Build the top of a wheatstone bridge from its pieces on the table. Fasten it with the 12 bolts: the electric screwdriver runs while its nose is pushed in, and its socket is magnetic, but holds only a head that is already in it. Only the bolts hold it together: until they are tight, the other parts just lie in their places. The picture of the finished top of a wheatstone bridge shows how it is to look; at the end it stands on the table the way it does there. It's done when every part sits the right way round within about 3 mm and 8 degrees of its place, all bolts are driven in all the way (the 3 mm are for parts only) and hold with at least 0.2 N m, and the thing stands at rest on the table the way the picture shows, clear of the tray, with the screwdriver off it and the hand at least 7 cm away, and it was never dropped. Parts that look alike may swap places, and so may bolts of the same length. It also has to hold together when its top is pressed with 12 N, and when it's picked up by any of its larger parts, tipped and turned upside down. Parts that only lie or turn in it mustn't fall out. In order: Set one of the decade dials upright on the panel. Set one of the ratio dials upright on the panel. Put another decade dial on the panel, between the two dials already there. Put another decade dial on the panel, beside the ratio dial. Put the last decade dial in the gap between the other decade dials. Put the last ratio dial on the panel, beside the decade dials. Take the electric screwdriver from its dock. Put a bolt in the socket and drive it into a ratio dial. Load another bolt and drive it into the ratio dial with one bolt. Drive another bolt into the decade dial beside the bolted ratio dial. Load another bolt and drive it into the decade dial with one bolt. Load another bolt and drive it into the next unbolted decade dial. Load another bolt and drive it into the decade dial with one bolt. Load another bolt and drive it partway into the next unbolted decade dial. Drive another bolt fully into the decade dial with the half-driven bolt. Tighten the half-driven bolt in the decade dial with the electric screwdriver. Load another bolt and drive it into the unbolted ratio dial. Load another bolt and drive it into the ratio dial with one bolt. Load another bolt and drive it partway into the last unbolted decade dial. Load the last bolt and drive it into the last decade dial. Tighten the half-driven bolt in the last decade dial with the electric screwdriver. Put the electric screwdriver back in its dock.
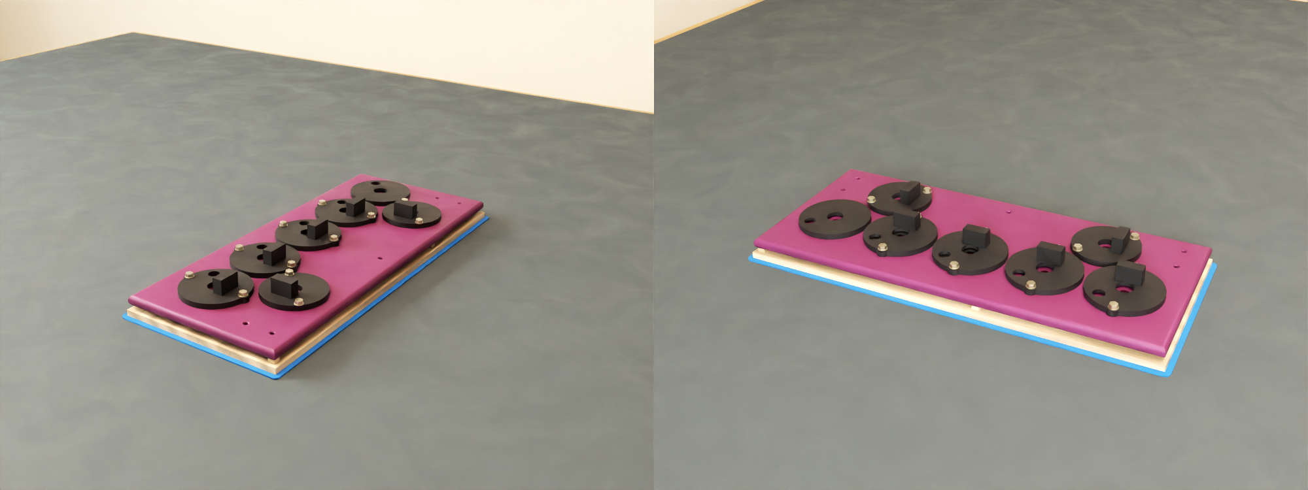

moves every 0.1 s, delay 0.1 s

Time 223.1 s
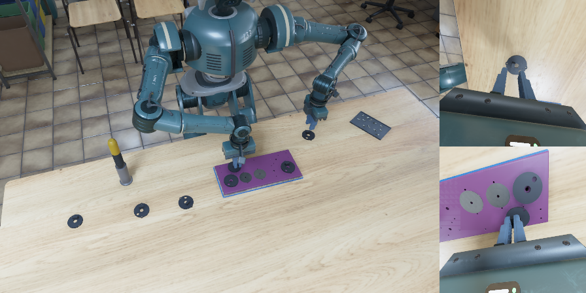C549 R519748435500600501404500472006e448674426 L596745485500600500525500403024e637680547

R500505498 L501514501
R500504499 L501517501
R500503500 L501517501
R500502500 L500514500
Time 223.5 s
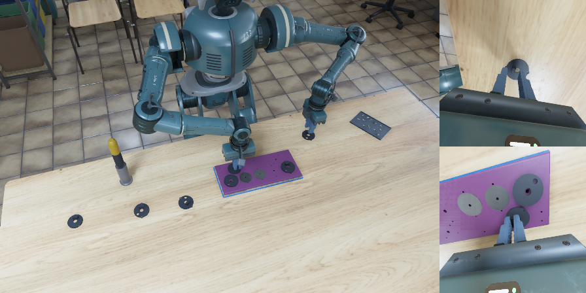C549 R519750434500600501404500472006e448674426 L597751485500600501525501403024e637682547

R501502500 L501509499
R501502499 L500505499
hold
R500502499 L500501500
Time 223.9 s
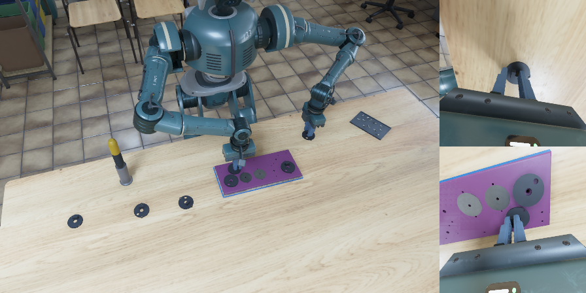C549 R519750434500600502404500472006e448675427 L597755485500600500525500403024e636683546

L501500500500500500476
hold
hold
hold
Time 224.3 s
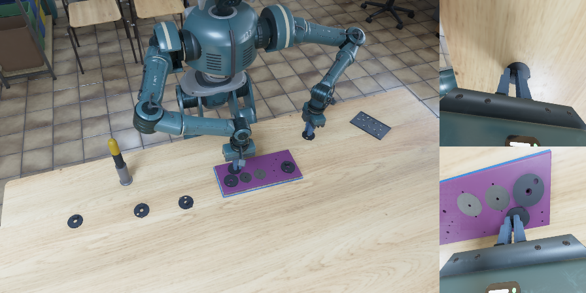C549 R519750434500600502404500472006e448675427 L597755485500600500525500403009e636683546

hold
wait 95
R500502499499500499517 L500499500
L500495500
R500501499 L499490500
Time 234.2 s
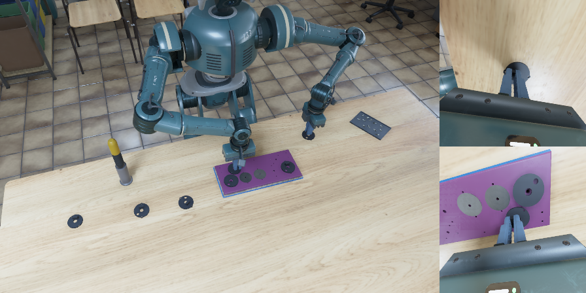C549 R519750434500600501404501472006e448675427 L597755485500600500525500403007e636683546

R500497500e502494500 L498484499500500501500
R500492500500499500500 L496479496499500503500
R499486499501499499500 L489476490497500508500
R494483496504498498500 L479476483496500514500
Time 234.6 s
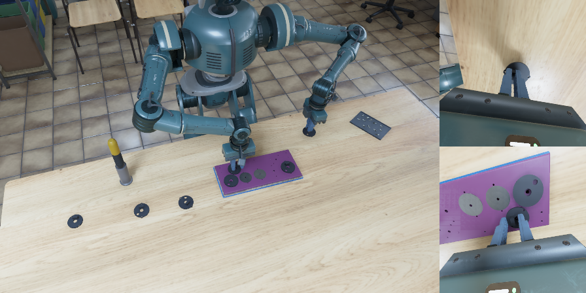C549 R519749434501600501404501471023e448673426 L596748484498600500525500403007e637680547

R487481490508494495500 L468477474494499520500
R481483485512491492500 L460479467492499525500
R476486481516489488500 L456481463491499528500
R473490479519487486500 L455481462491499529500
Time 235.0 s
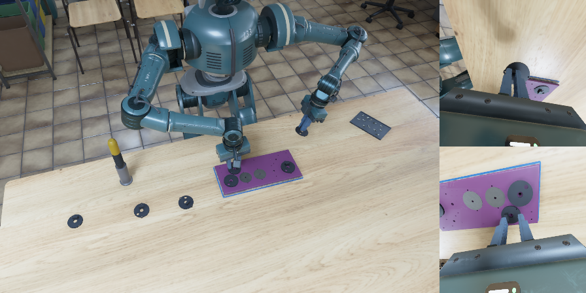C549 R514741430507599512407511464023e437671428 L583738474470595491525499403007e637681544

R473491479518487485500 L455479462491499529500
R478491483514489487500 L457478464491499528500
R484493488509492491500 L462480468491499526500
R490495493506495495500 L470484473493499522500
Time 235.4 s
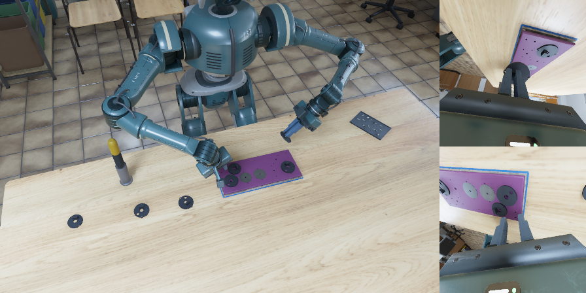C549 R503737421523589539420540455023e423675432 L563729458434572480527498404007e634691535

R495498497503498498500 L480489481495499516500
L488493488497499510500
R500500500 L495497495
hold
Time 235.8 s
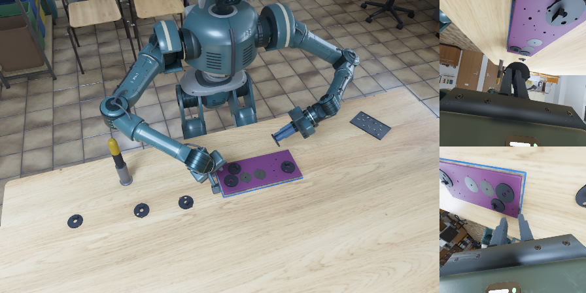C549 R500736419526585545424547454023e422676433 L554723449418551474529498404007e631699531

L500500500
hold
hold
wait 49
R499500500500502501500 L499502499500500498500
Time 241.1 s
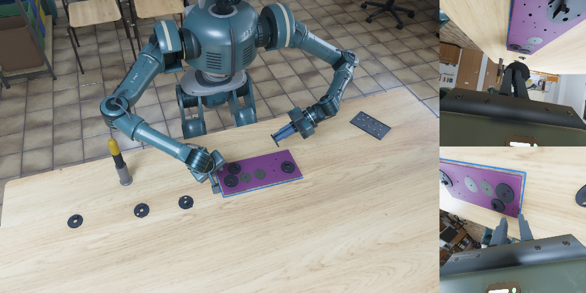C549 R500736419525586545424546454023e422676433 L553723448418551474529498404007e631699530

R498501499501506503500 L497506496502500494500
R497501498502512506500 L493511492505501486500
R496501497503520511500 L488518487508501476500
R494501496504527515500 L485523482511500468500
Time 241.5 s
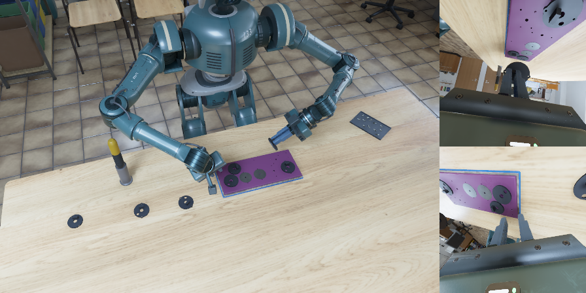C549 R499736419525587543416542466023e422676433 L551727446426564478528498404007e630699525

R492503495505533518500 L484526478512499462500
R492504494505536519500 L485526477512500460500
R492503493504538518500e497490500 L487525478511500463500
R492503494504538517500 L489523483509500470500e454487445
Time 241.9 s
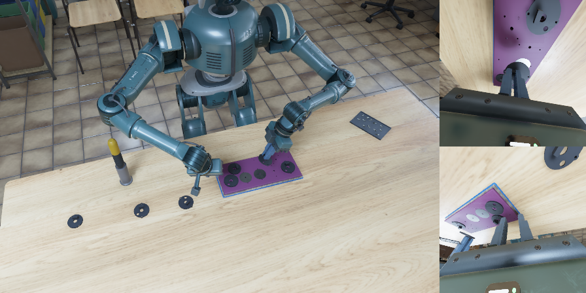C549 R496737417522590538403517516023e421673433 L544738436473596492527500404007e617696495

R492501493504539517500 L491521489506500479500
R492501493504539517500 L495517493503500488500
R493503493503539516500 L498513497
R494504493502540515500 L499508500
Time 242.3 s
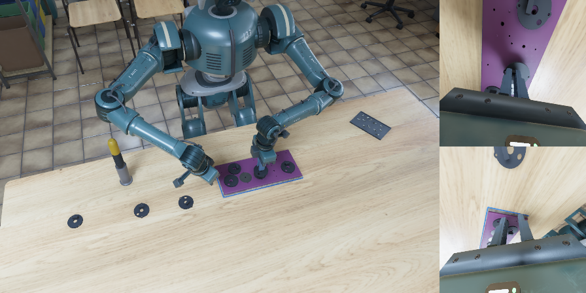C549 R492738414519593531427492568023e419669433 L541746432500600500527500404007e601693478

R493503494502540514500 L499503500500500500500
R492503494502540514500e499491500
R492504494502541513500
R493504494501541512500
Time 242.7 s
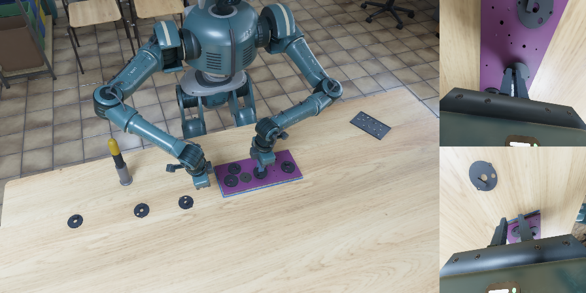C549 R489739411515596524483479596023e419666433 L541747432500600500527500404007e600693478

R493503494501541512500
R493502494501541511500
R492503493500541510500e500492501
R491504493500541510500
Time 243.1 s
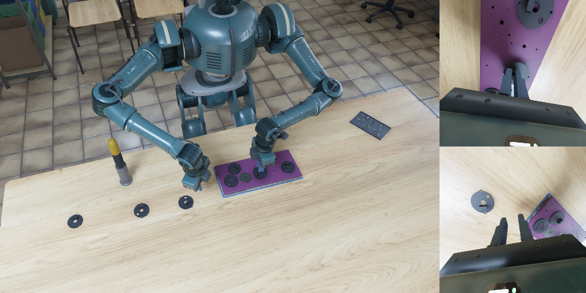C549 R486741409511598517546480587023e418664434 L541748432500600500527500404007e600693478

R492502492500542509500
R492502492499542508500 L500499500
R493504493498542508500
R493503493498542507500
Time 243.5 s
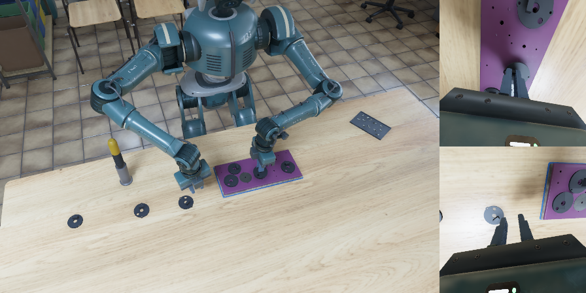C549 R483742405507599510590490542023e418662434 L541748432500600500527500404007e600695477

R492503494498542506500
R492503493497541505500e500494500
R492503493497541505500
R492503494497538504500
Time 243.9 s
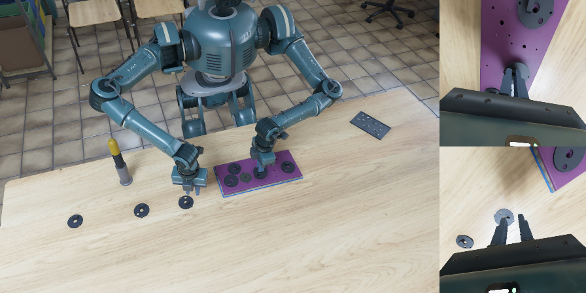C549 R479744402503600504598498480023e417660434 L541747432500600500527500404007e600694477

R492503494497530503500
R493502493498521502500
R493502494499512501500
R494502496500505500500
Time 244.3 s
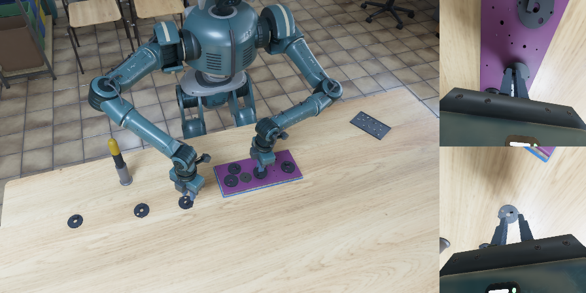C549 R476745399499600500582501443023e417659435 L541748432500600500527500404007e600694478

hold
R499500499
hold
hold
hold
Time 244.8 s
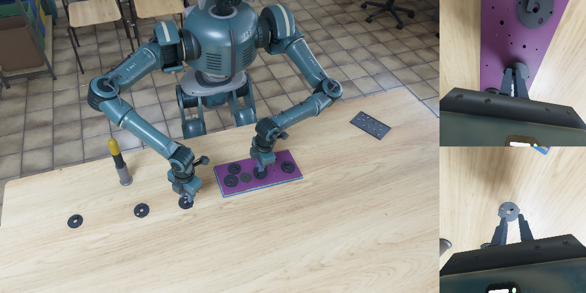C549 R475745398499600500581500441023e416660435 L541748432500600500527500404007e600694478

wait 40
L500502499502500501500
L500504498504500502500
L500504498
L500504499
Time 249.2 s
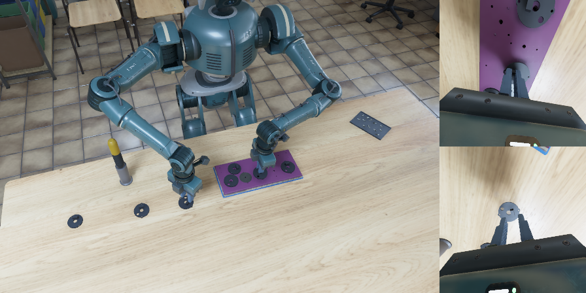C549 R475745398499600500581500441023e416660435 L541749431498600504527504404007e599694477

L500504500500500500500
L500504500
hold
hold
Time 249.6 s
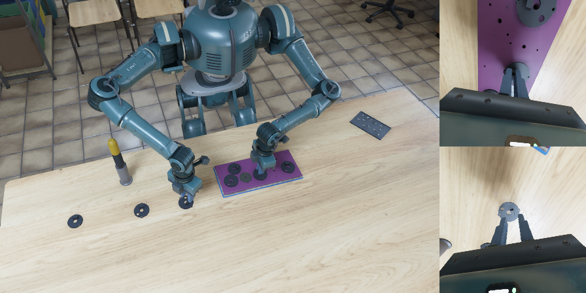C549 R475745398499600500581500441023e416660435 L541750431498600504527504404007e599695477

L500501500501500500500
hold
hold
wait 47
R500503500 L499502501
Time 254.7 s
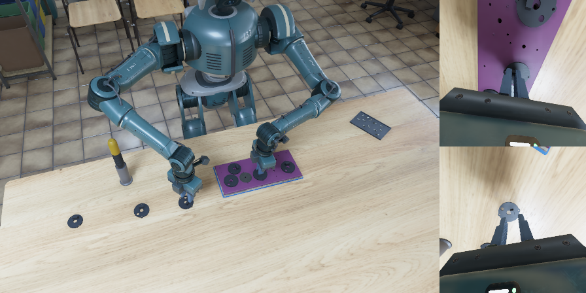C549 R475745398499600500581500441023e416660435 L541750431498600504527504404007e599695477

R501506500 L498502502500500500500
R501512500 L499502503
R500516500500501500500 L501502503
R499516501 L500502502
